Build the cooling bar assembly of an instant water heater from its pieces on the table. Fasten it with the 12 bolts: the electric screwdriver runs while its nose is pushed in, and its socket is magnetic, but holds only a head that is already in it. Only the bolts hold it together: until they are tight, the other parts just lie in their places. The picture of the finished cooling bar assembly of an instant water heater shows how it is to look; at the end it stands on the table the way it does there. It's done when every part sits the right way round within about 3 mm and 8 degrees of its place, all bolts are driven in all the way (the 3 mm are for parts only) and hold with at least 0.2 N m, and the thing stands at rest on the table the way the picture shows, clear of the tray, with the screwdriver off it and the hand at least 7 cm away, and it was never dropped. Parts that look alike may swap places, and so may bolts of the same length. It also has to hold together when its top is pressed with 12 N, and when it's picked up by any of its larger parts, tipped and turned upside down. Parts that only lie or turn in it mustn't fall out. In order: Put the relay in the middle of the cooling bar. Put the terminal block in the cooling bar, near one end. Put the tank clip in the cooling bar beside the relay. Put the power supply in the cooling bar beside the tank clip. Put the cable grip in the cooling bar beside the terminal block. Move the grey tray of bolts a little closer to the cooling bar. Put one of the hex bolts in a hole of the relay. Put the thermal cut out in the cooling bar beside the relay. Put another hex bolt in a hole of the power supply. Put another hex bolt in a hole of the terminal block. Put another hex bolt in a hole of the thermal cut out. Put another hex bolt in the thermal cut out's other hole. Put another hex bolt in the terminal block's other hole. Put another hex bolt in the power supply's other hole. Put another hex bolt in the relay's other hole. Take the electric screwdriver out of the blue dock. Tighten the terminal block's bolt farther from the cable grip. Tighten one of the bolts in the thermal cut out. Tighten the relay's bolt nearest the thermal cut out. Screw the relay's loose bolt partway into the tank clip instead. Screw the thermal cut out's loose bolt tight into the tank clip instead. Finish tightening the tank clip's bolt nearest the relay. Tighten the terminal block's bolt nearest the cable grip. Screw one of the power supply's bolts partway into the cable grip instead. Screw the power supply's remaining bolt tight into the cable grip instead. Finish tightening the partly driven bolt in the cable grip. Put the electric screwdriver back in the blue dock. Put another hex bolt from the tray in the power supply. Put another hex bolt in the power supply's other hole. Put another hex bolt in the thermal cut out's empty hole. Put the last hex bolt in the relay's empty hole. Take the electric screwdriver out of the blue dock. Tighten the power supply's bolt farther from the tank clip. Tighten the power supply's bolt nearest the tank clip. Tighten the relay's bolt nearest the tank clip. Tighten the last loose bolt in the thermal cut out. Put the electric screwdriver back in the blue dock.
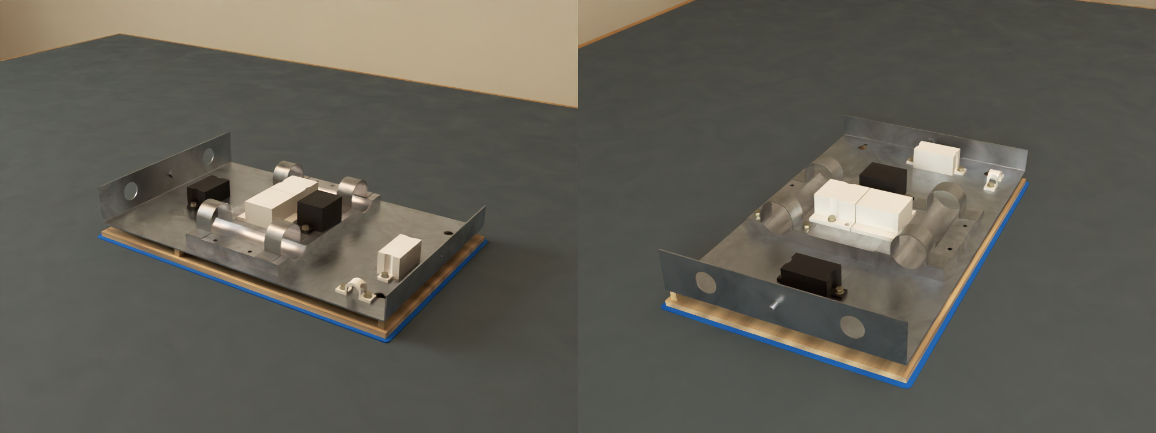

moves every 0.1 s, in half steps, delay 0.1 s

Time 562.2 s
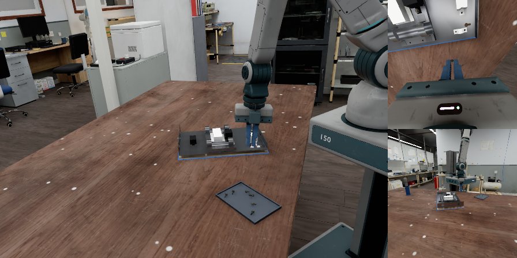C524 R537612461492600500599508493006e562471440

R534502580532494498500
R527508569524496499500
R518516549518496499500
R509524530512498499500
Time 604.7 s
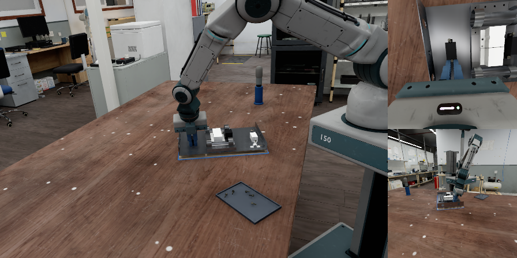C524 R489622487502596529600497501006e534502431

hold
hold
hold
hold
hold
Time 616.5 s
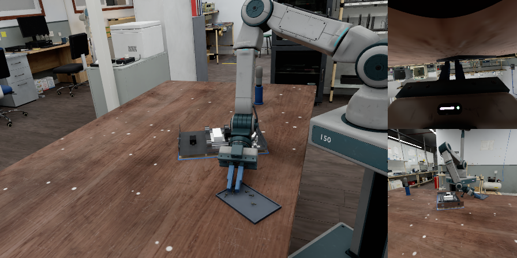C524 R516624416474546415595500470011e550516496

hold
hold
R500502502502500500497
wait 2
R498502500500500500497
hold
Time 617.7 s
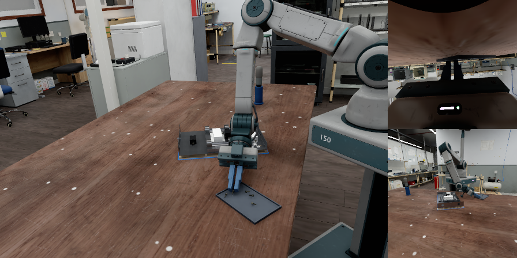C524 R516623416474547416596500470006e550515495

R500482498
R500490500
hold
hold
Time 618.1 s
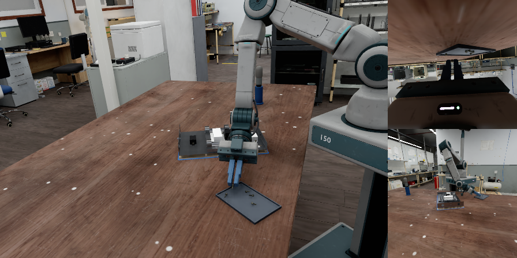C524 R516619416474547416595500470006e552511495

hold
hold
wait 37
R500490502502502498500
R498474510506504496500
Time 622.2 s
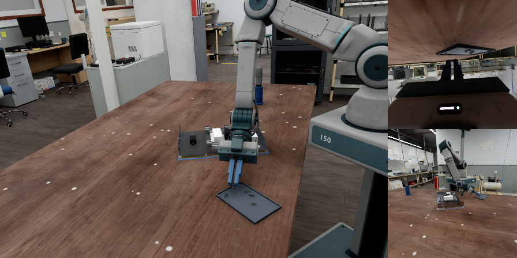C524 R516619416474547416595500470006e552511495

R497462520512508493500
R494462534518516489500
R492466546523522487500
R492468550525524485500
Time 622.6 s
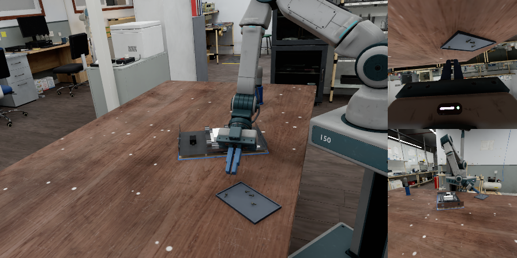C524 R515611422470557423592498462006e556499491

R494472550523524483500
R492476552521524481500
R493480556521522479500
R491486559519522477500
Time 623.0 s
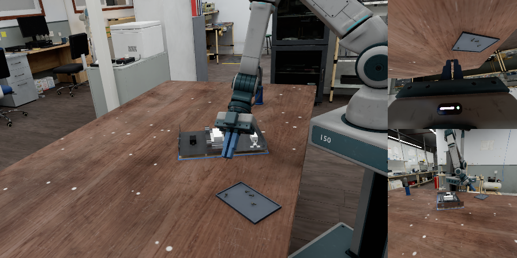C524 R513606433466573440584494445006e564483482

R491492559517522475500
R491496559515522473500
R493500558515522471500
R495502556515522471500
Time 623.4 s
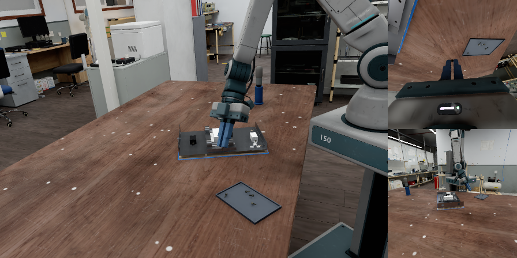C524 R511604445472585454572487432006e566475470

R493502556515522471500
R493500556515522473500
R493502556517522473500
R491502557517524473500
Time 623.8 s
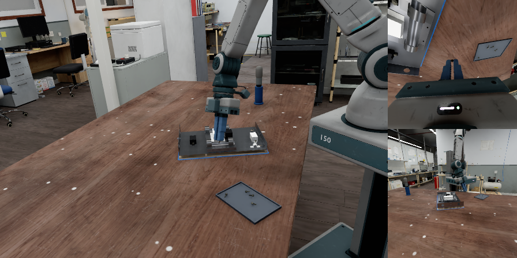C524 R510604457484593467557482420006e562474459

R491502555517524475500
R491500555519524477500
R493500556519524477500
R491502557519524477500
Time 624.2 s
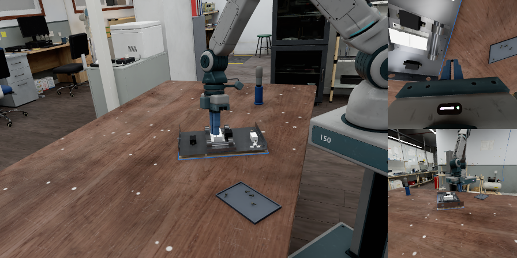C524 R508604469497598481539484409006e556477450

R491504561519524477500
R491504566517524477500
R491506572515524475500
R490510579509524474500
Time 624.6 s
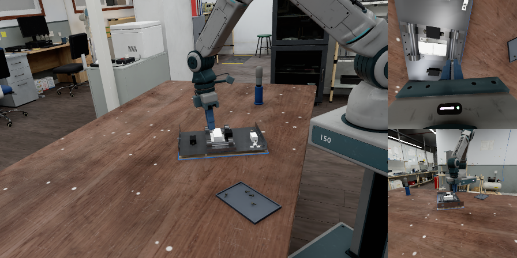C524 R506605483511599493519491402006e547484444

R489516573505522476500
R495522558503518480500
R498526538503512486500
R499530524502506492500e483534523
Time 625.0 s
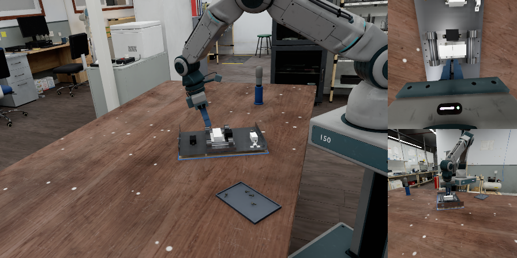C524 R504609497527596494503493400006e538498448

R501530516
R502528508500502500500
R500520500
hold
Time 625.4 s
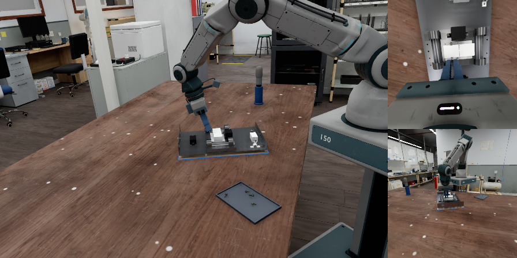C524 R504615499529595493501493400006e535504452

R500502500
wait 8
R502502500
R504506502
R504508502
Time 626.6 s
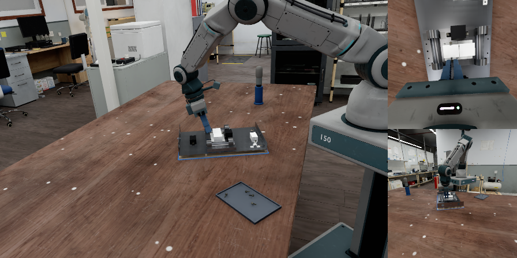C524 R504616499529595494501493400006e534505452

R502508500
R502506498
R502504500
hold
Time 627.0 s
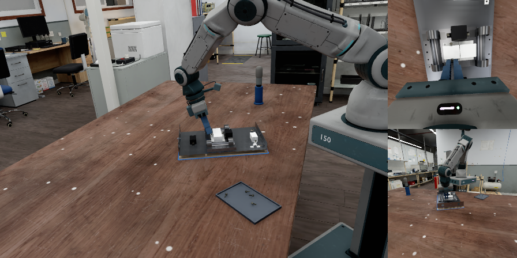C524 R505617499529595493501493400006e534505453

R498502500
hold
hold
R500500500
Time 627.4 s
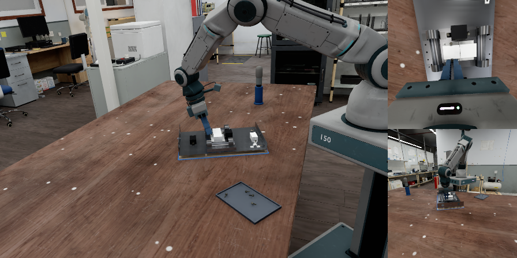C524 R505618499529595493501493400006e534506453

R500502500
R500504500
R500506500
R500506500
R502506500
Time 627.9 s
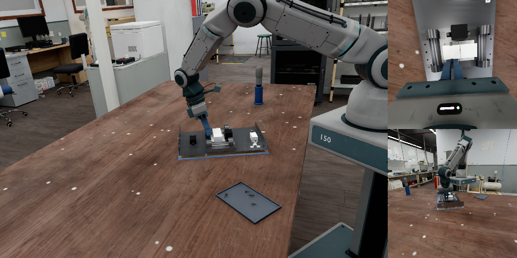C524 R505619499529595494501493400006e534506453

hold
R504504498
R502502500
R502502502
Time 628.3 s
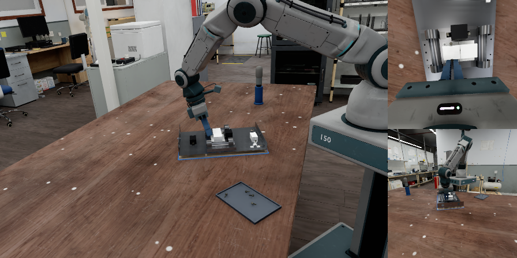C524 R505619499529596494501493400006e533506453

hold
R500502502
hold
R498502500
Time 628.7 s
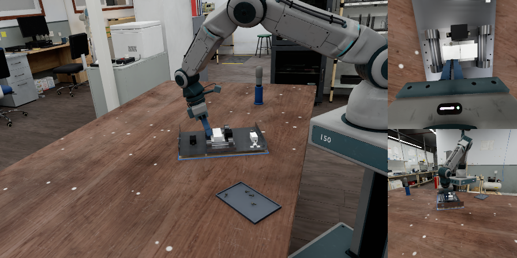C524 R505619499529595493501493400006e533507453

hold
R498502498
hold
R500502498
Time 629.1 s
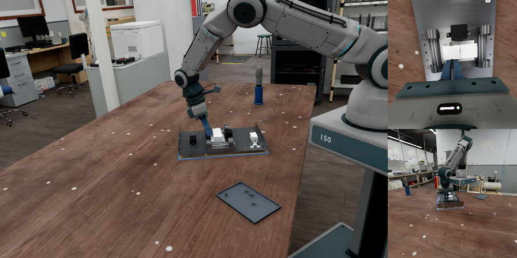C524 R505619499529595493501493400006e533507453

hold
R500502500500500500500
hold
hold
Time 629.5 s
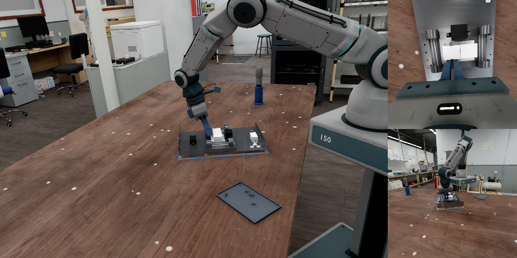C524 R505619499529595494501493400006e533507453

hold
hold
hold
hold
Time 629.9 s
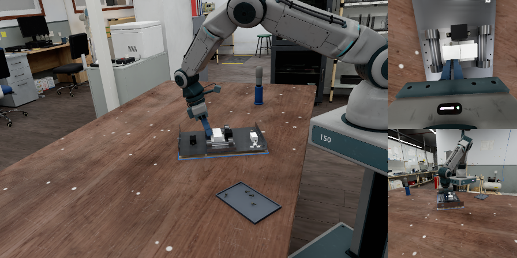C524 R505619499529595494501493400006e533507453

hold
hold
hold
hold
hold
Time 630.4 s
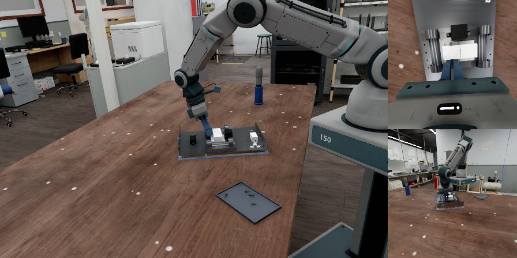C524 R505619499529595494501493400006e533507453

hold
hold
hold
hold
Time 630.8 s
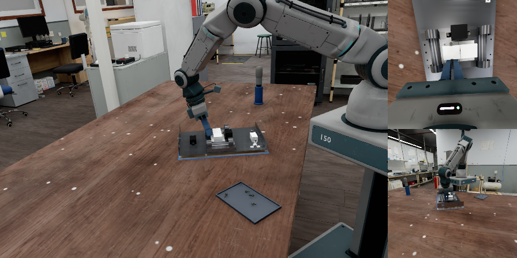C524 R505619499529595494501493400006e533507453

hold
hold
hold
hold
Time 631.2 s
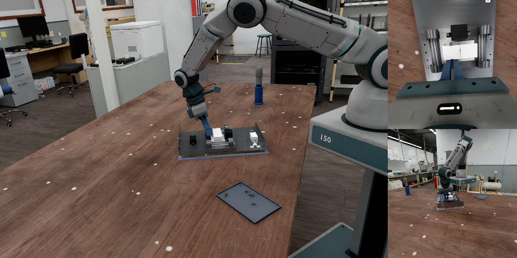C524 R505619499529595494501493400006e533507453

hold
hold
hold
hold
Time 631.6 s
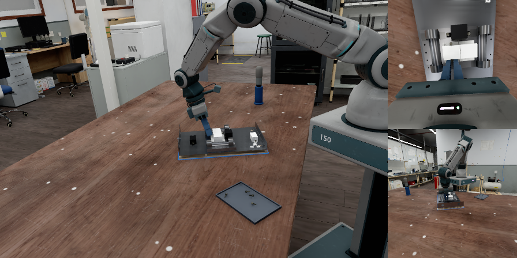C524 R505619499529595494501493400006e533507453

hold
hold
hold
hold
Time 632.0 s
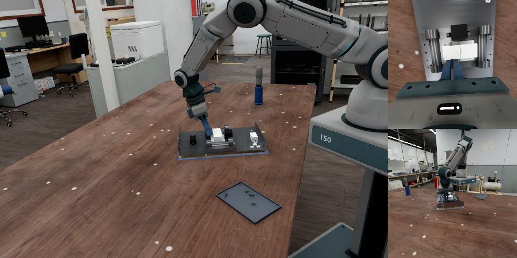C524 R505619499529595494501493400006e533507453

hold
hold
hold
hold
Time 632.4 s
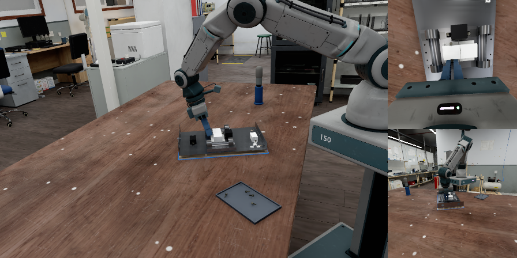C524 R505619499529595494501493400006e533507453

hold
hold
hold
hold
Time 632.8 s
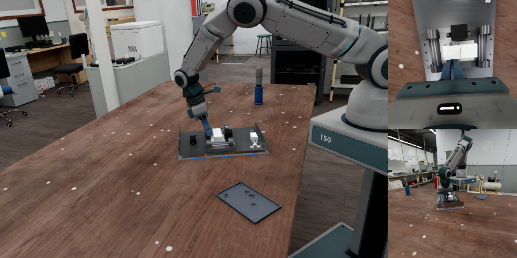C524 R505619499529595494501493400006e533507453

hold
hold
hold
hold
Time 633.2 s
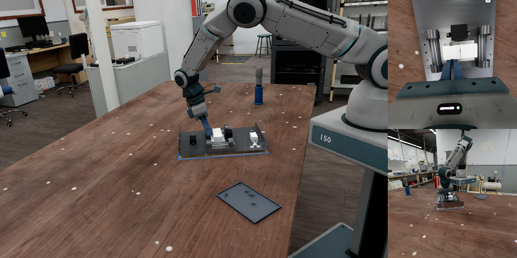C524 R505619499529595494501493400006e533507453

hold
hold
hold
hold
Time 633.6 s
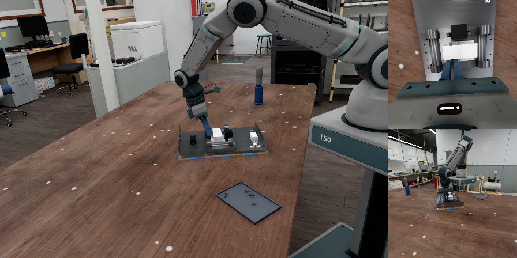C524 R505619499529595494501493400006e533507453

hold
hold
hold
hold
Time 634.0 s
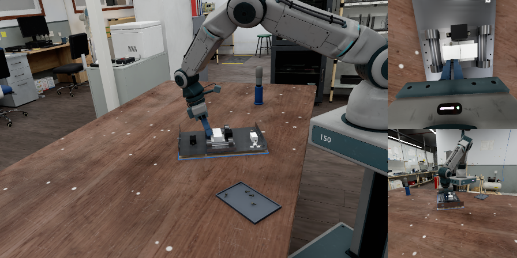C524 R505619499529595494501493400006e533507453

hold
hold
hold
hold
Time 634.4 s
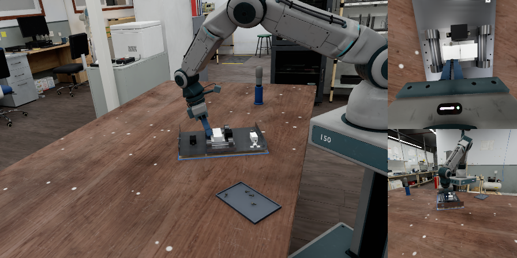C524 R505619499529595494501493400006e533507453

hold
hold
hold
hold
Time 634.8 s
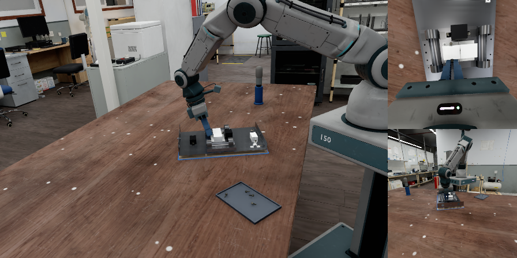C524 R505619499529595494501493400006e533507453

hold
hold
hold
hold
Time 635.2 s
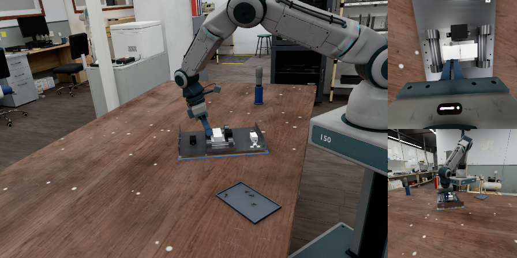C524 R505619499529595494501493400006e533507453

hold
hold
hold
hold
